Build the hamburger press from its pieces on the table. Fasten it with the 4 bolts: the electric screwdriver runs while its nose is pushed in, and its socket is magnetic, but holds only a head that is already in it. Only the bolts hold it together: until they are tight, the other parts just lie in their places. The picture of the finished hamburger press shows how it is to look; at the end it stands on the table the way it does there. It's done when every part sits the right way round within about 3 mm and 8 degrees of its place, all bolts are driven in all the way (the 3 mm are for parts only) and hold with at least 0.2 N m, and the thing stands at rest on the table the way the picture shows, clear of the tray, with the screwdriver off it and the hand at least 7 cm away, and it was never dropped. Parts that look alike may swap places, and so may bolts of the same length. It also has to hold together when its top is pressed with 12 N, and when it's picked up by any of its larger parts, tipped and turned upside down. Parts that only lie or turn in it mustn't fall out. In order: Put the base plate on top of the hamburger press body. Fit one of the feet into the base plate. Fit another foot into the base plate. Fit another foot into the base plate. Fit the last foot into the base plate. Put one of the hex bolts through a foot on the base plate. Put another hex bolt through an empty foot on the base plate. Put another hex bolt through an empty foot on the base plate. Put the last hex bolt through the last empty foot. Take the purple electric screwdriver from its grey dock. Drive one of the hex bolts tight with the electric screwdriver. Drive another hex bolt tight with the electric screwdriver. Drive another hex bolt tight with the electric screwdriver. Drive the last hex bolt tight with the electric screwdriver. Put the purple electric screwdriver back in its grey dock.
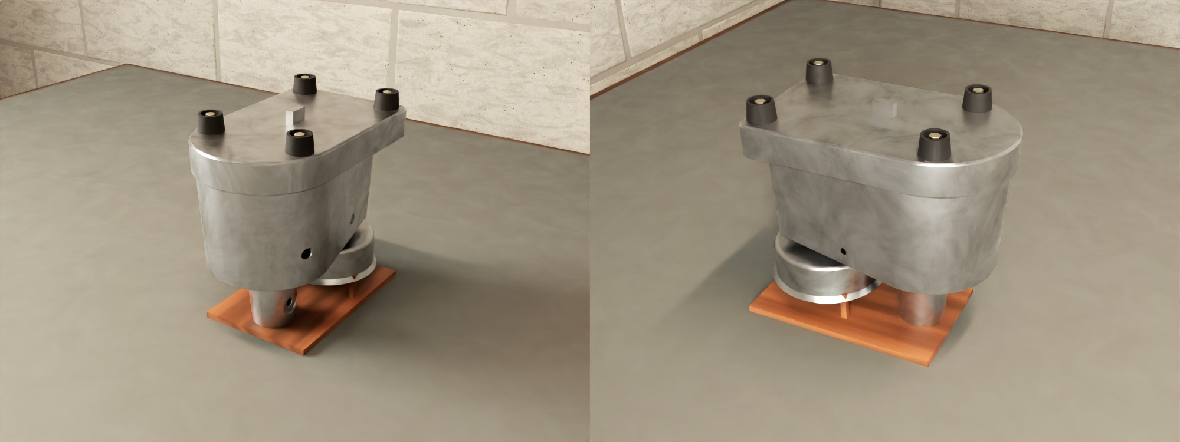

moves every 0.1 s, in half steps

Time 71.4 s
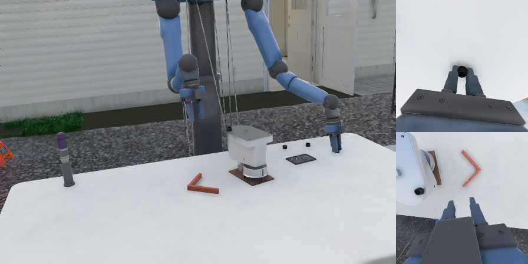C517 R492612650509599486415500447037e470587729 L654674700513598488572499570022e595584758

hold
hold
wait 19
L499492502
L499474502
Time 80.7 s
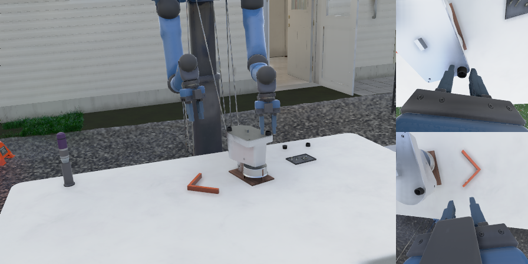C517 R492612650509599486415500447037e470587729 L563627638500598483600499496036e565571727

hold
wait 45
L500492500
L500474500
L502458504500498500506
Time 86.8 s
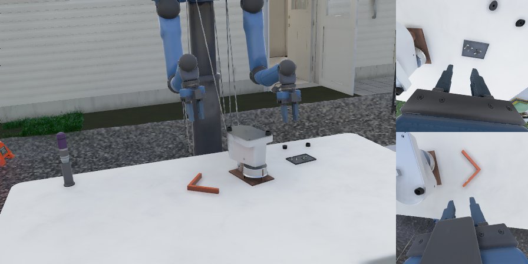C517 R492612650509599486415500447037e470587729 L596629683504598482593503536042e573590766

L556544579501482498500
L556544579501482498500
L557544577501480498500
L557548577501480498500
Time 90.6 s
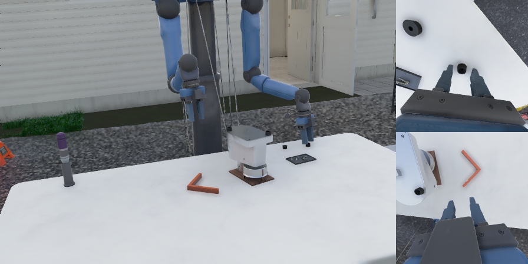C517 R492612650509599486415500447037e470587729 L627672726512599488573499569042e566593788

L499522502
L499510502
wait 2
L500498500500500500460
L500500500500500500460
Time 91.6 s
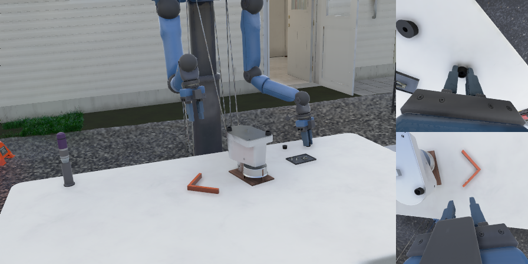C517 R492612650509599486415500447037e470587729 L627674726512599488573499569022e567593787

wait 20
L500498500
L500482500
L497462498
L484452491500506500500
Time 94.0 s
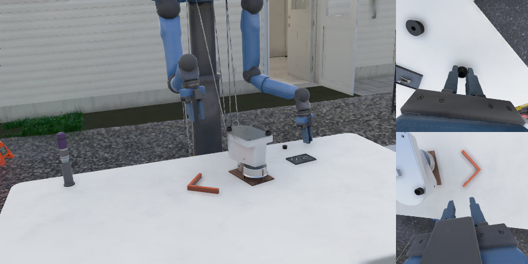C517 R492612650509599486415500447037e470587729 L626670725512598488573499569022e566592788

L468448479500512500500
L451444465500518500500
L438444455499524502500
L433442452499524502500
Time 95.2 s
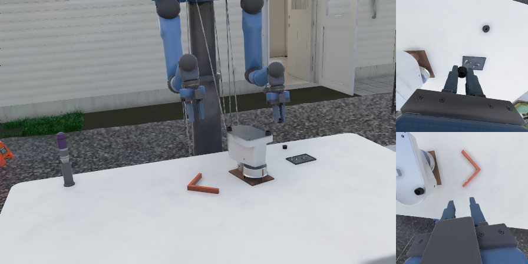C517 R492612650509599486415500447037e470587729 L586632697505598483596499526022e568592782

L425452450501522503500
L426454448501524503500
L424456447499524502500
L423460446500524500500
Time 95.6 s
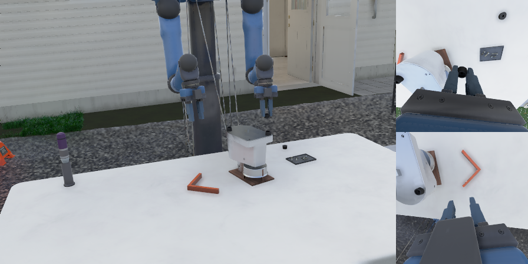C517 R492612650509599486415500447037e470587729 L567621684501598483600500506022e568591770

L421466445500526500500
L420476447500526500500
L423486449500526500500
L436498458500522500500
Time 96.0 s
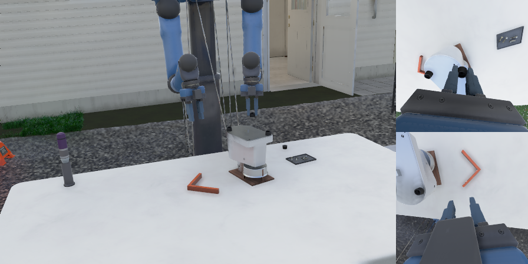C517 R492612650509599486415500447037e470587729 L550616672498599483599499486022e563587756

L454508468499516502500
L477518484499508502500
L493522496
L502516501
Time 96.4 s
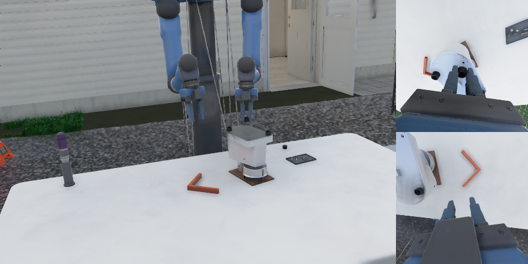C517 R492612650509599486415500447037e470587729 L545620669497599483598500481022e561586753

hold
hold
hold
hold
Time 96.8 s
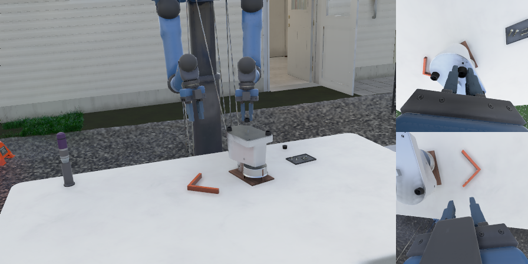C517 R492612650509599486415500447037e470587729 L546621669497599483598500481022e561586753

hold
hold
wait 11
L500506504
L500516507
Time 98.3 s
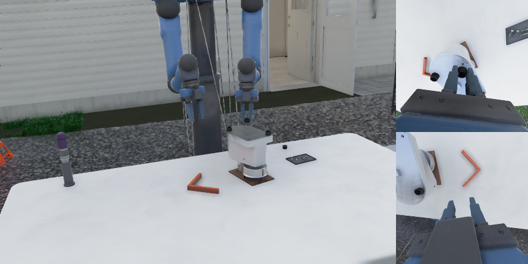C517 R492612650509599486415500447037e470587729 L546622669497599483598500481022e561586753

L500520507
L500518504
L501516503
L502512501
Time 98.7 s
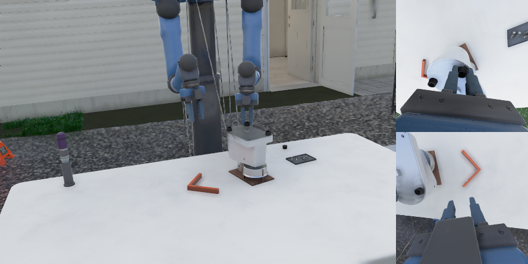C517 R492612650509599486415500447037e470587729 L546626670497599483598500481022e562587755

L500506500
L500502500498500499515
hold
hold
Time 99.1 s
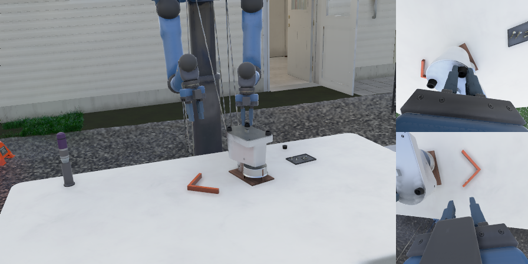C517 R492612650509599486415500447037e470587729 L546626670497598483598499481024e562587756

hold
hold
hold
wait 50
L500496500
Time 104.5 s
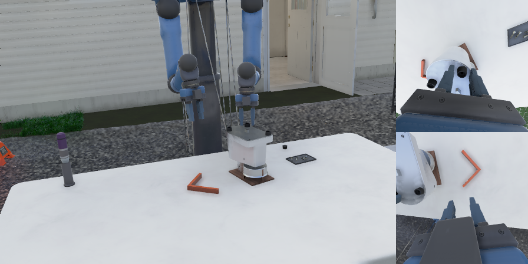C517 R492612650509599486415500447037e470587729 L546626670497598483598499481037e562587756

L500480500
L502464501500500500505
L504458505
L513462514502496501500
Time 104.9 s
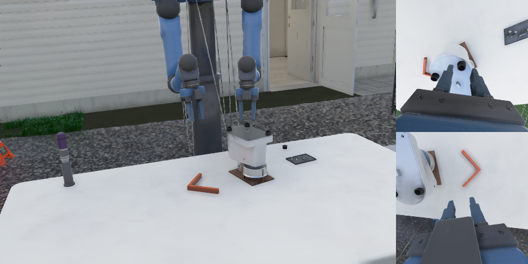C517 R492612650509599486415500447037e470587729 L547619671497598483598499482042e562587755

L532482532502490504500
L550506552502484504500
L560520565501480503500
L564526569501478503500
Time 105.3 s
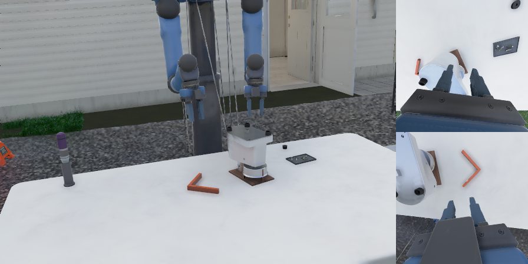C517 R492612650509599486415500447037e470587729 L558620683497599483600502495042e565590764

L565536568500478500500
L565544563501480498500
L562546561501480498500
L558548559499480497500
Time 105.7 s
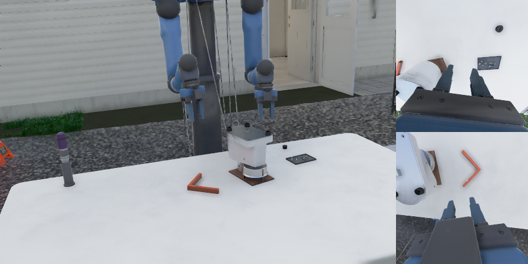C517 R492612650509599486415500447037e470587729 L572630697500599483599502511042e568592781

L558554559499482497500
L558556559501482498500
L556558558501480498500
L557558557499480497500
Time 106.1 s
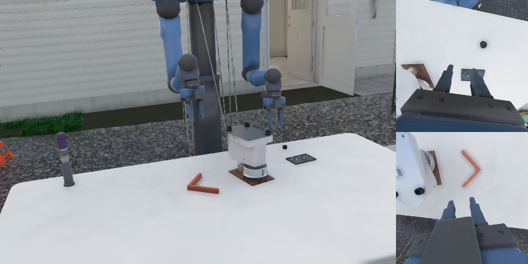C517 R492612650509599486415500447037e470587729 L583641709503599483597501524042e566592795

L560556556499478497500
L557554554499480497500
L544556544502484497500
L529552530502488497500
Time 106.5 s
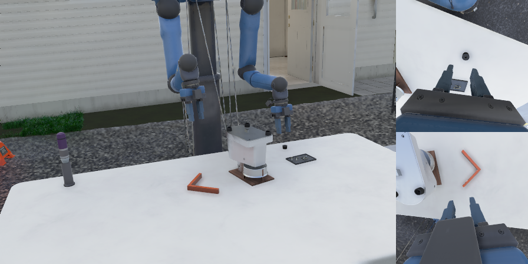C517 R492612650509599486415500447037e470587729 L596655721507599485592500539042e561591802

L513542514
L504528505
L500512500
L500504500
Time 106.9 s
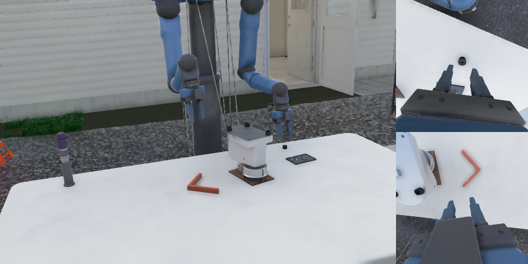C517 R492612650509599486415500447037e470587729 L597661722508599485592499540042e560591803

L500500500
hold
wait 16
L500500500
L502514497
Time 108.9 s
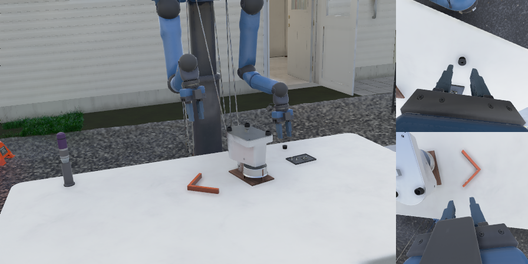C517 R492612650509599486415500447037e470587729 L597661722508599485592499540042e560591803

L504530493
L502538492
L501540494
L502536497
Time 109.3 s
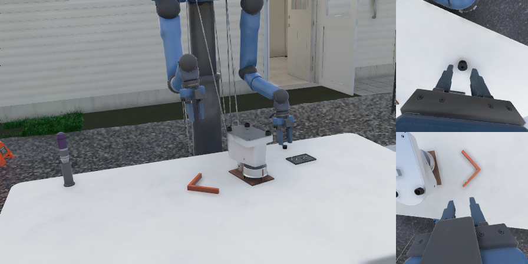C517 R492612650509599486415500447037e470587729 L598670720508599485592499540042e562591800

L501528498
L500516500
L499504502
hold
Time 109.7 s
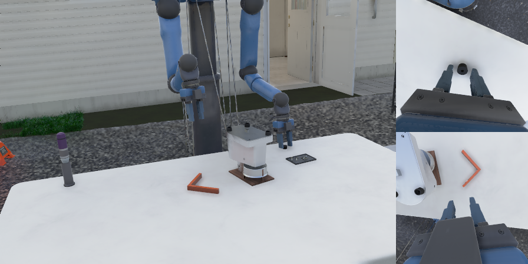C517 R492612650509599486415500447037e470587729 L598673720508599485592499540042e562592798

L499500502499498502460
L500500500499498502460
L500500500500500500460
hold
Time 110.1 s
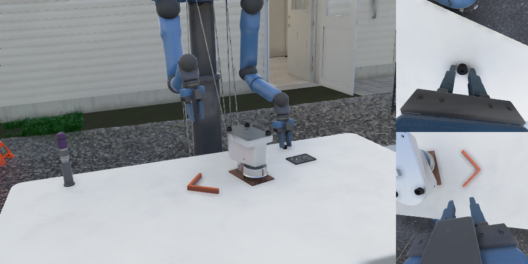C517 R492612650509599486415500447037e470587729 L598673720507598484591500540025e562592798

L500498500500500500468
hold
L500500500
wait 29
R503498502499500497504 L500494500
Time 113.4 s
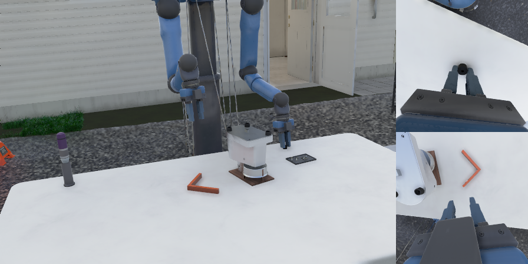C517 R492612650509599486415500447037e470587729 L598673720507599484591500541022e562592798

R522494506496496486500 L500478500
R543490509493490475500 L497460498501500503500
R568484519492486463500 L486452487502498517500
R585478524489482452500 L476448474500496535500
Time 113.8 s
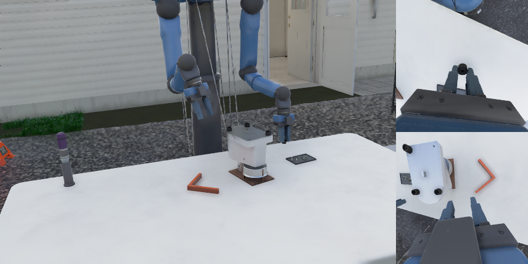C517 R504609653532593483422516439041e469589733 L595664718498599485591508542022e562592798

R593472527486480445500 L469442459501496549500
R598470527488480442500 L462436446501498558500
R600472528488478442500 L458430441501496563500
R599472530488478442500 L458424441502496564500
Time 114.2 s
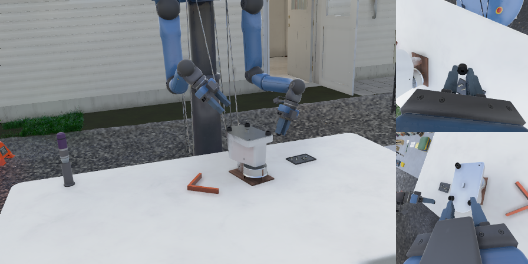C517 R522603658566573482442536427041e467591741 L588651708463591484580540544022e568593785

R598468531488480442500 L458420441502496564500
R593466531488482442500 L457418438501496563500
R586468531488480442500 L458416436501498563500
R579470527488480445500 L461414436501498566500
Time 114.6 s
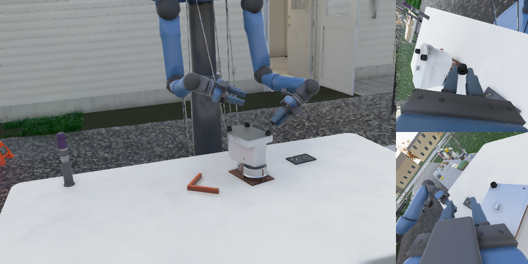C517 R545595666595531492477548415041e467592746 L578631693421560484548575546022e578590770

R571480521491484456500 L464414435502496564500
R561490515493490468500 L465412433502496564500
R546498508496496484500 L464412435501496563500
R532504505 L467414437502496561500
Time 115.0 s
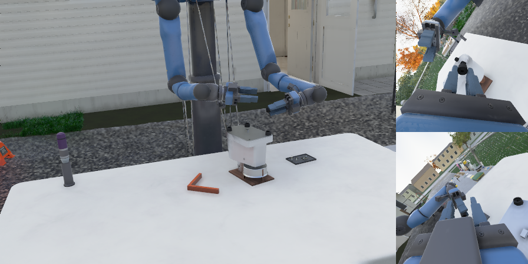C517 R557593669599512497492548413041e469591745 L571615680404522483512587547022e586586757

R517504503 L472422444502496557500
L478434455501496547500
L484454468501498533500
L491472479501498522500
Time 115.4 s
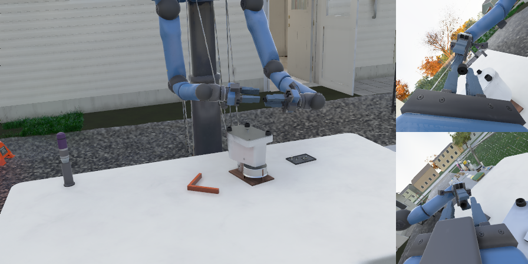C517 R559594669599511497492548412041e469591744 L566600669403486481478585549022e588581747

L496486491
L498496499
L499500502500500500500
hold
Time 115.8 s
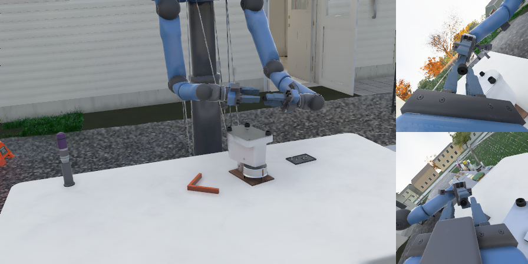C517 R559594669599511497492548412041e469591744 L565599669403483480475584548022e588581747

hold
hold
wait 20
R503500499
R512504500
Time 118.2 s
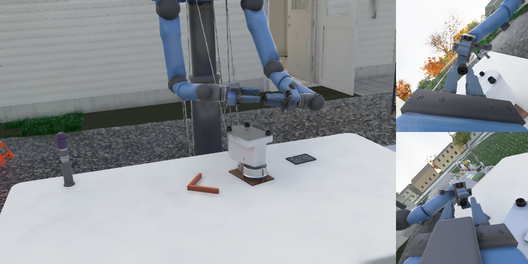C517 R559594669599511497492548412041e469591744 L565599669403483480476584548022e588581747

R521506500
R522506499
R519504499
R513502501
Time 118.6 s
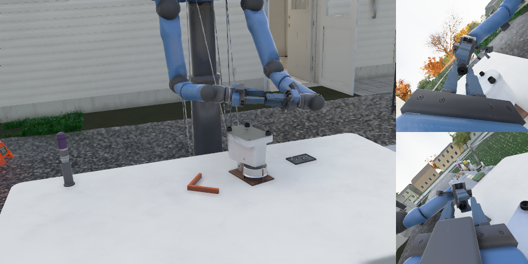C517 R564595669599511497492548412041e471591743 L565599669403483480476584548022e588581747

R511502502
hold
hold
R497500501500500500460
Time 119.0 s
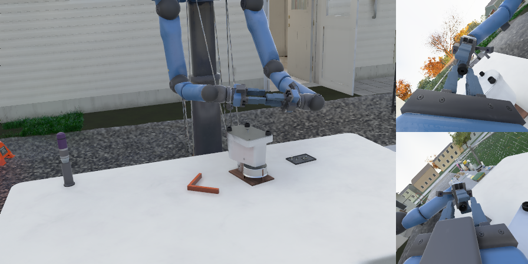C517 R565596669599511497492548412041e471591742 L565599669403483480476584548022e588581747

hold
hold
hold
hold
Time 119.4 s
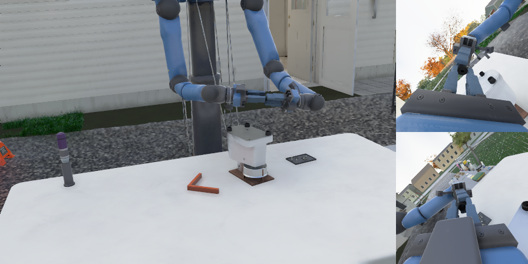C517 R565596669599511497492548412021e471591743 L565599669403483480476584548022e588581747

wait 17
L500500500500500500515
L500500500500500500514
hold
hold
R498498499 L502500501
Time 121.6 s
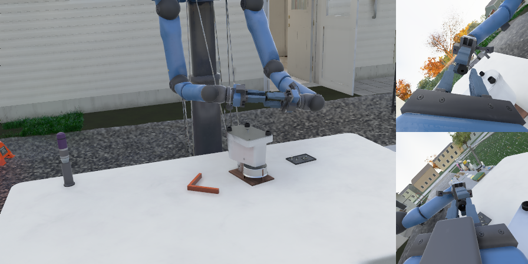C517 R565596669599511497492548413021e471591743 L565599669403483480476584549036e588581746

R488496497 L520504502
R475498492501502505500 L536510502499500497540
R477508480505506519500 L539522504499502486540
R482516464509510533500 L535534507500504472540
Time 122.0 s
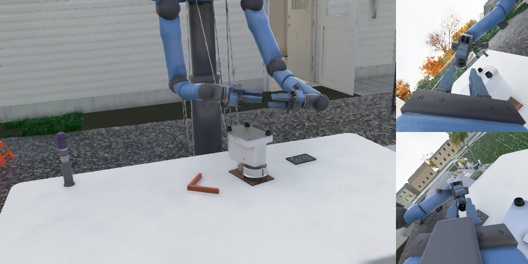C517 R561596667599515496489548413021e471591742 L570601669403486480478585548036e592579744

R483522446510516543500 L537546508500506456540
R480526435510520550500 L539558509500508444539
R476530433513520554500 L540564511500510440500
R474532434513518554500 L540564514500510440500
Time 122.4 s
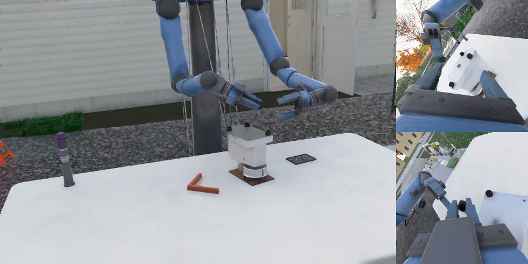C517 R556602653584553486458546421021e475588733 L580614672404526487516586549094e595577744

R472532433512518555500 L541564512502510441500
R471528435512520555500 L541566512502510441500
R472528437511522553500 L542566515500510440500
R473530438511520553500 L544566516500510440500
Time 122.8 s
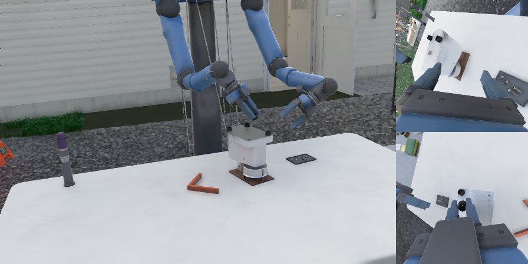C517 R550609638553583482431529434021e484581718 L590629675425566493556569546094e592579745

R476528442511520553500 L544566516500510440500
R478524446512520551500 L545566514501510438500
R481522457511516541500 L545562514501510438500
R484520472505510531500 L543558513500510440500
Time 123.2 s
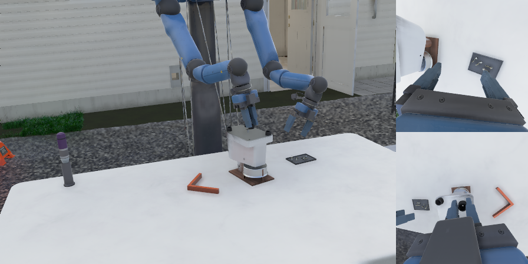C517 R545615626517597485416506447021e495567704 L600643678462593499584535541094e586583749

R489522487502504517500 L538554515501510447500
R497522498 L531544514500508456500
R501514503500500500500 L523528509500506468500
L515518506499504478500
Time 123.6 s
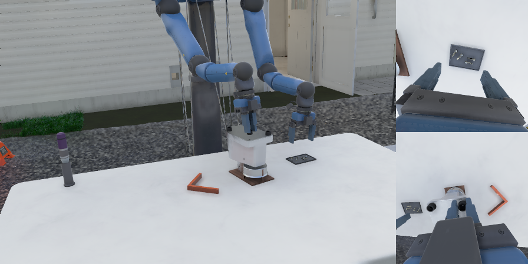C517 R544620624509599486414500449021e498564701 L607652680495600501593504535094e581585753

L508508502500502488500
hold
hold
hold
